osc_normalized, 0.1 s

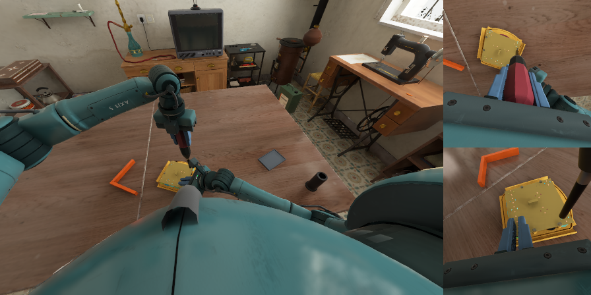R 401 86 46, 41 71 -57, 87 -50 -1, 6. L 465 51 216, -2 0 -100, -34 -94 0, 33. Base. Camera 105 -15 598, 62 -12 -77, -20 -98 0

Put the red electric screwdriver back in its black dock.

[0.000, 0.000, 0.000, 0.000, 0.000, 0.000, 0.85, 0.000, 0.000, 0.000, 0.000, 0.000, 0.000, 1.00, 0.000, 0.000, 0.000]
